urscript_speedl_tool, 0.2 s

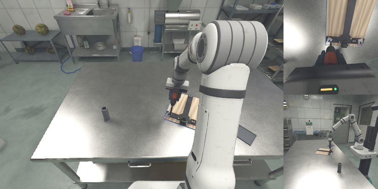R 186 554 559, 0 100 0, 96 0 -28, 36. Base. Head 0 43. Camera 731, 0 69 73, 100 0 0

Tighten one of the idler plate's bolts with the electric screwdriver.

speedl(in_tool([0.000, 0.000, 0.000, 0.00, 0.00, 0.00]), a=5)
rq_move(255)
set_base([0.000, 0.000, 0.00])
set_head([0.00, 0.00])
